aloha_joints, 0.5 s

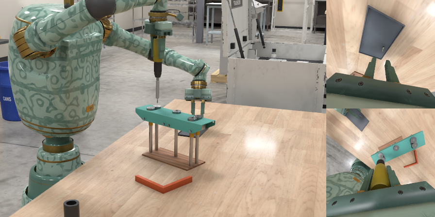R joints 124 12 -93 91 152 -112 60, 438 -2 373, 0 0 -100, 82 -57 0, 34. L joints 60 53 -65 89 108 -79 149, 520 266 73, 10 -38 -92, 99 16 4, 26. Torso joints 307. Base. Camera 1033 -1606 635, -32 91 -26, 94 34 1
[1.055, 0.928, -1.129, 1.560, 1.883, -1.379, 2.609, 0.23, 2.170, 0.214, -1.631, 1.586, 2.650, -1.952, 1.043, 0.31, 0.307, 0.000, 0.000, 0.000]

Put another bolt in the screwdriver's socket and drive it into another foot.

[1.018, 0.911, -1.134, 1.497, 1.861, -1.322, 2.642, 0.23, 2.172, 0.214, -1.630, 1.586, 2.652, -1.953, 1.044, 0.22, 0.307, 0.000, 0.000, 0.000]
